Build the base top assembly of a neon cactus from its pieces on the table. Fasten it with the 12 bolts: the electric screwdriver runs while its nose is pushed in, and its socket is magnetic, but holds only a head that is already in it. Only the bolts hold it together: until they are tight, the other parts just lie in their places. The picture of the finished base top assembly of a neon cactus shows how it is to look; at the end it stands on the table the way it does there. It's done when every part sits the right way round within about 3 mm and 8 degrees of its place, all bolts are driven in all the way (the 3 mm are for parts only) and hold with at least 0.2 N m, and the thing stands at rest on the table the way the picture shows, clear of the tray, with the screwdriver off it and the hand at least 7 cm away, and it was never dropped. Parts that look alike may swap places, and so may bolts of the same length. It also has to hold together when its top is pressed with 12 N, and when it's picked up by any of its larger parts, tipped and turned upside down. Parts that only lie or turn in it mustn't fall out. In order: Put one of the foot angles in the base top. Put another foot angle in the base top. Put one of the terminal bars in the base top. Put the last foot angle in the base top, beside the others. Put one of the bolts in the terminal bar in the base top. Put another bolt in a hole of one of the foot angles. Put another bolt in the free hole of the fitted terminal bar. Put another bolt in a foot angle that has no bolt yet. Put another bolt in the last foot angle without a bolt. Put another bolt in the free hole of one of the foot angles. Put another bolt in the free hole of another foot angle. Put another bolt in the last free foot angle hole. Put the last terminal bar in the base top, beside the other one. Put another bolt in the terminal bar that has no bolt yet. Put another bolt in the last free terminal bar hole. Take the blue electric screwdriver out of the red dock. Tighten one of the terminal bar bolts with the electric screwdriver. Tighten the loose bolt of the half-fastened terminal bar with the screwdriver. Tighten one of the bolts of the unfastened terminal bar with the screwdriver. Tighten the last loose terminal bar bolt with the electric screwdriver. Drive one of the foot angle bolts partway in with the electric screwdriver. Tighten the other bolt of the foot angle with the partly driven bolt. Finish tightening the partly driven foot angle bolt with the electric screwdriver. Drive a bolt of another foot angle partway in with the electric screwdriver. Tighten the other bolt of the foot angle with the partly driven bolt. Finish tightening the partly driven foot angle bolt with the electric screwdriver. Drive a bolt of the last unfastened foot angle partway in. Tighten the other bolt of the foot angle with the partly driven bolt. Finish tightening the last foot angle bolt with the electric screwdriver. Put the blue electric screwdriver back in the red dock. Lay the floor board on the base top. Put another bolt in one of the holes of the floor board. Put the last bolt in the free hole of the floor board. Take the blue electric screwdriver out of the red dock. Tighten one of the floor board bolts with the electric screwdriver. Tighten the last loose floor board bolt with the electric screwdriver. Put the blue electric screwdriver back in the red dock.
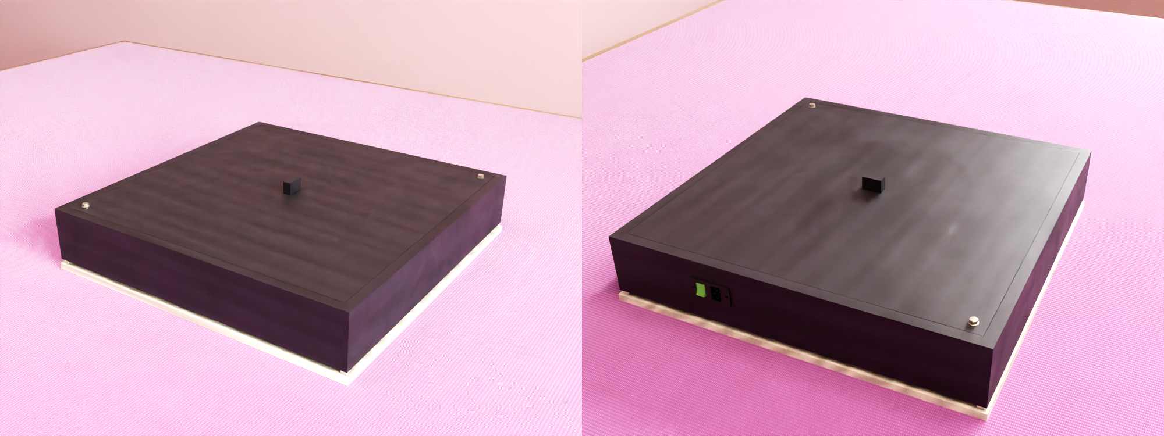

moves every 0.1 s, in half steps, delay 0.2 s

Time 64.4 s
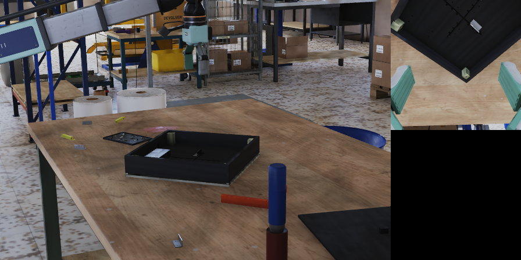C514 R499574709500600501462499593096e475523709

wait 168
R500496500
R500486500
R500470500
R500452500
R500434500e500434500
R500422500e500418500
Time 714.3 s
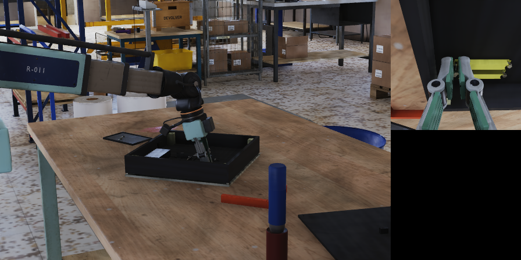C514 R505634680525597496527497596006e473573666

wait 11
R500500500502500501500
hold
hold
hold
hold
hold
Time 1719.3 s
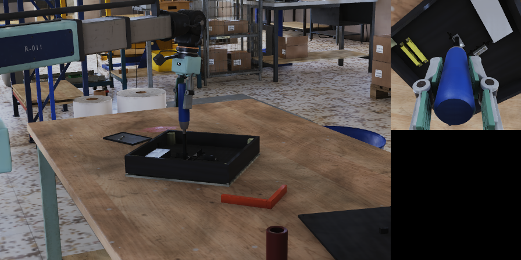C514 R489595704489599491439501580031e479539691

hold
hold
hold
hold
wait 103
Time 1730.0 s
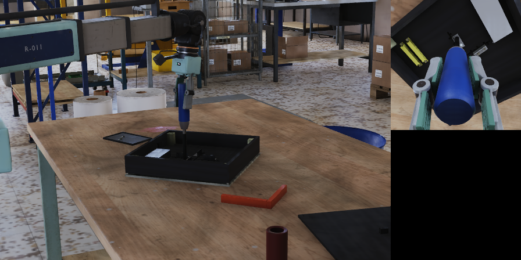C514 R489595704489599491439501580031e479539691

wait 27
R501500498
hold
R503498499
hold
R503500499
R503500499
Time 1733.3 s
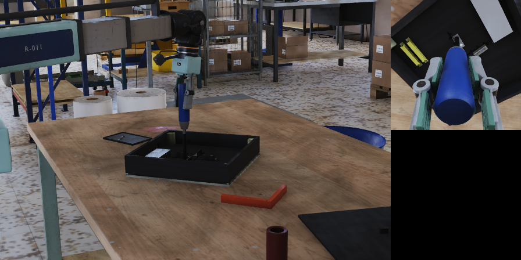C514 R489595704489599491439501580031e479539691

hold
hold
R501500498
hold
hold
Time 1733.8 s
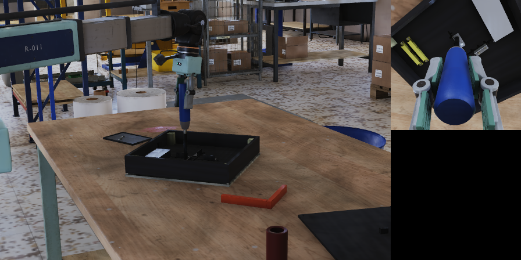C514 R490595704490599491439501580031e479539691

hold
hold
hold
hold
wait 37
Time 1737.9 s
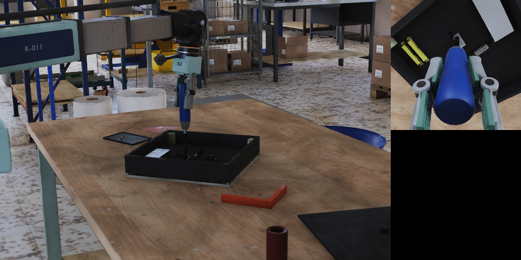C514 R490595703490599491439501580031e479539691

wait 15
R502500501
hold
hold
hold
hold
hold
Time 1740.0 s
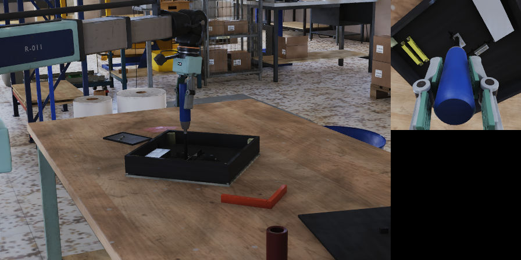C514 R490595703490599491439501580031e479539691

hold
hold
hold
hold
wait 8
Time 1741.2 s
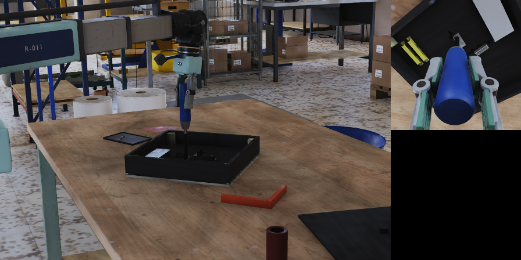C514 R490595703490599491439501580031e479539691

hold
hold
hold
hold
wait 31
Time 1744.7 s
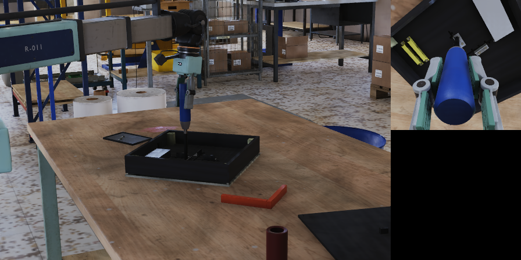C514 R490595703490599491439501580031e479539691

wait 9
R500498500
R500496500
hold
R500494500
hold
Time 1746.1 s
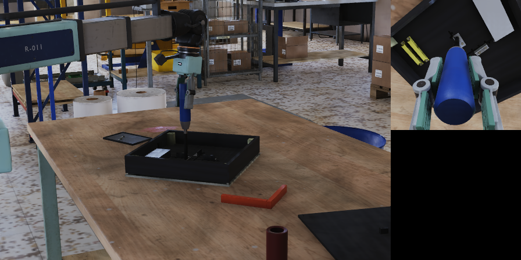C514 R490595703490599491439501580031e479539691

R497492501
R496492502
R496488502
hold
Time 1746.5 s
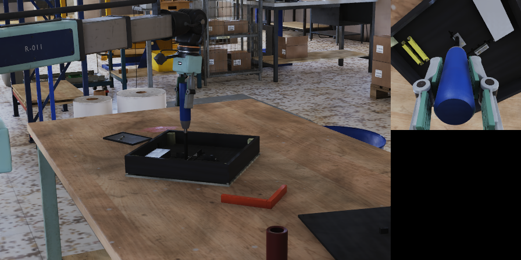C514 R490594703490599491439501580031e479538691

hold
R498496499
hold
hold
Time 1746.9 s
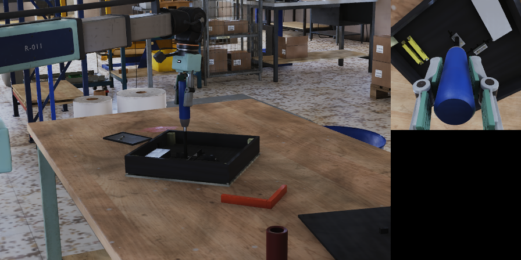C514 R490593704490599491439501580031e479537691

hold
hold
hold
hold
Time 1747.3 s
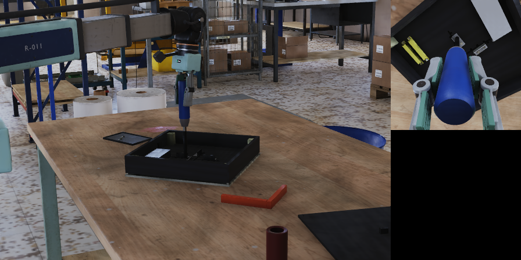C514 R490593704490599491439501580031e479537691

hold
R499496502
R498496503
R496494502501492498500
R495494497505482496500
R493494492507472495500
R493496489510466494500
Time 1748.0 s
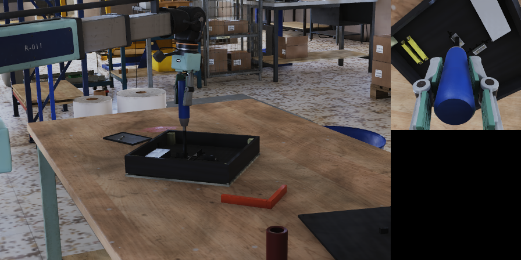C514 R489592704490599491438501579031e478537692

R494496487510464494500
R495498488510464494500
R496500486511464493500
R496500486511464493500
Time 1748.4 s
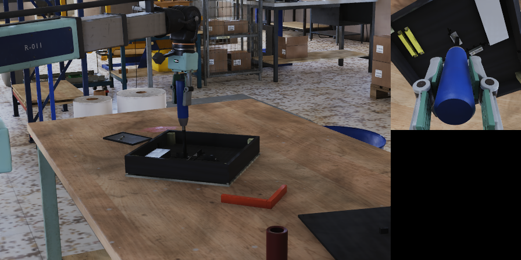C514 R488592702495600495426500567031e475536688

R497502485511464493500
R497502485510464494500
R500502488507470495500
R500502491
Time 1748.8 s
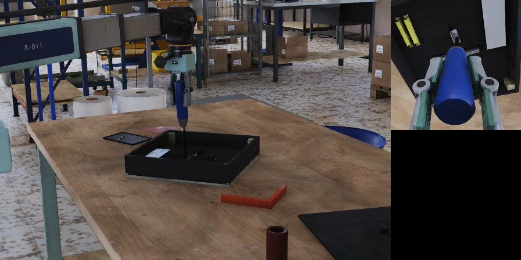C514 R488592700499600500414499551031e472536684

R500500496
hold
hold
hold
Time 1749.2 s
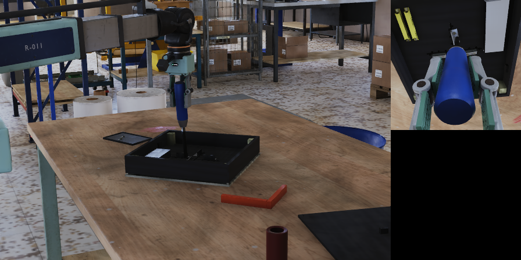C514 R488593699501600502409500542031e470537680

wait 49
R504496498
R506494494
R511492485
R514494480
R516496477
R517498478
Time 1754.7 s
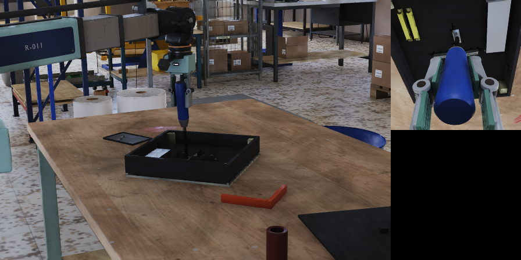C514 R489592698501600502409500542031e471536680

R513502482
R510506487
R507510492
R504514498
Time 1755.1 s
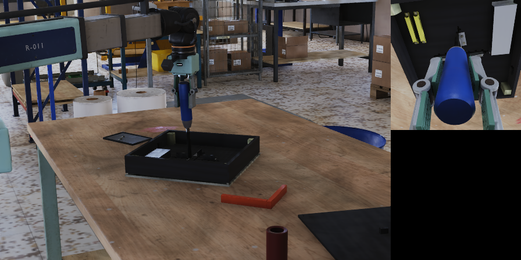C514 R491592695501600502409499542031e473536677

R501516498
R500514500
R500512500
hold
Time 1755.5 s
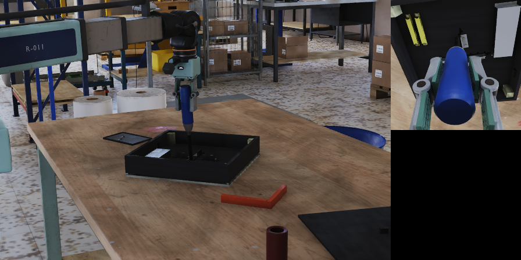C514 R492595694501600502409500542031e474538676

R500504500
hold
hold
hold
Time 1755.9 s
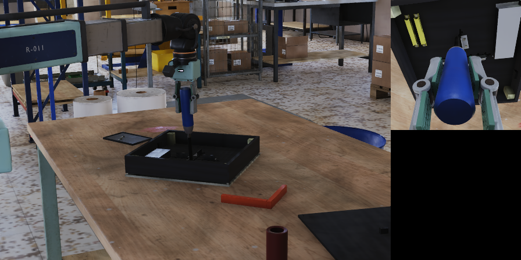C514 R492596694501600502409500542031e474540676

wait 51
R497498501
hold
R496498500
hold
R497498501
hold
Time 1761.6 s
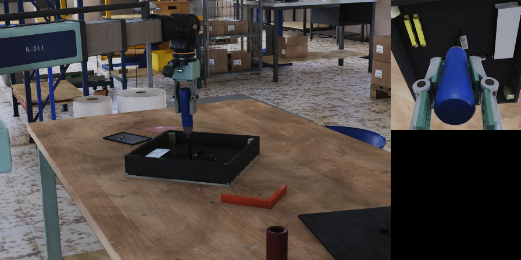C514 R492596694501600502409500542031e473540676

R497498501
hold
R497498498
hold
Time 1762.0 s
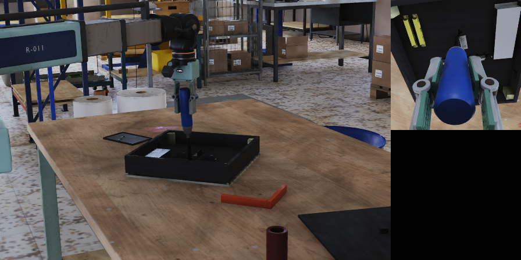C514 R491597694501600502409500542031e473540676

R497498501
hold
R497498501
hold
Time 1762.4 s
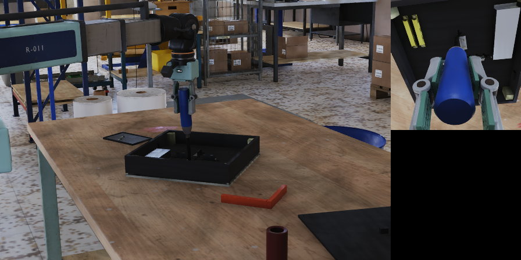C514 R491597694501600502409500542031e473540676

hold
hold
hold
hold
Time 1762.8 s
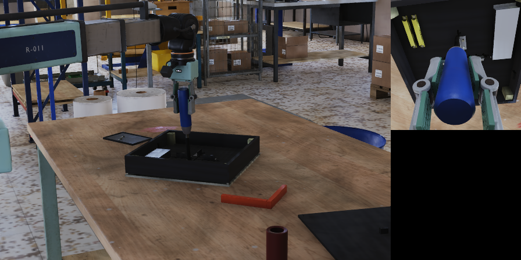C514 R490597694501600502409500542031e472540676

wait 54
R499498502
hold
hold
hold
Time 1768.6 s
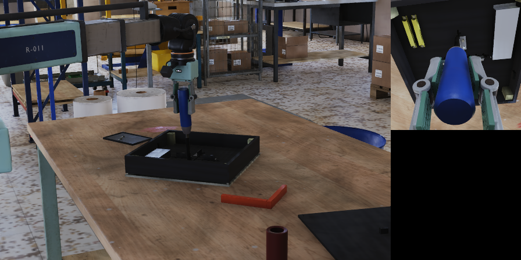C514 R490597694501600502409500542031e472540676

hold
hold
hold
hold
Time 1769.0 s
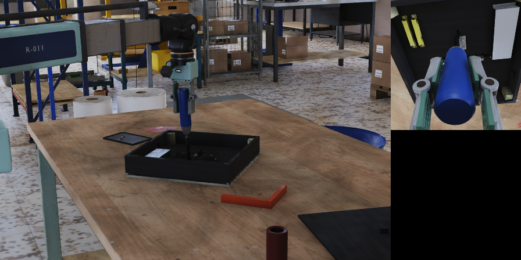C514 R490597695501600502409500542031e472540676

hold
hold
hold
hold
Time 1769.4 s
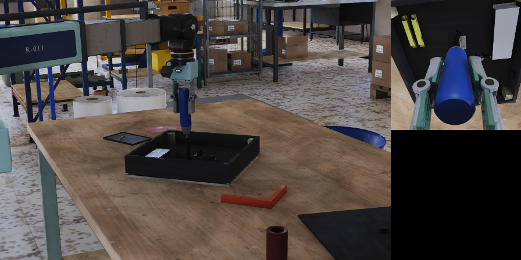C514 R490597695501600502409500542031e472540676

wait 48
R501498498
R503496499
R504496498
R503494499
R503490499
R500486500
R500480500
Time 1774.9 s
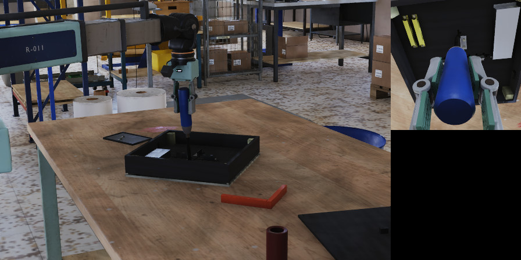C514 R491596694501600502409500542031e473540676

R498480499
R497480501
R496484502
R495488504
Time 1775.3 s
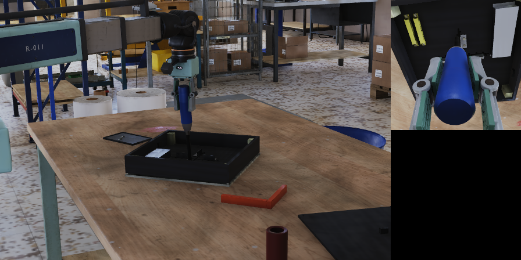C514 R491594694501600502409500542031e473538676

R495494504
hold
hold
hold
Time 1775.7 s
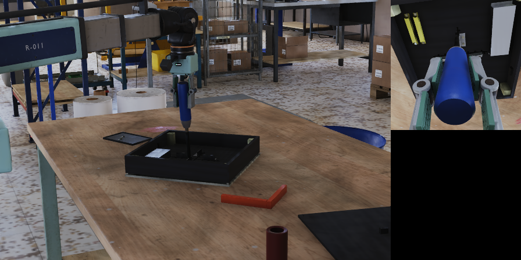C514 R490592695501600502409500542031e472536676

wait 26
R497498501
R493498505
R489500507
R487500511
R487500511
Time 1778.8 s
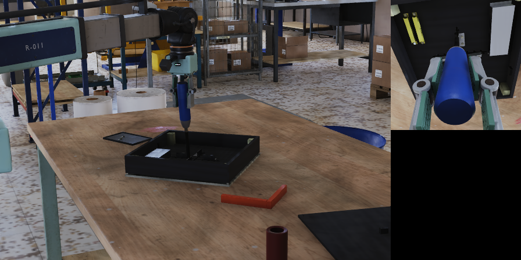C514 R490592695501600502409500542031e472536677

R489502507
R490504506
R495506502
R497508501
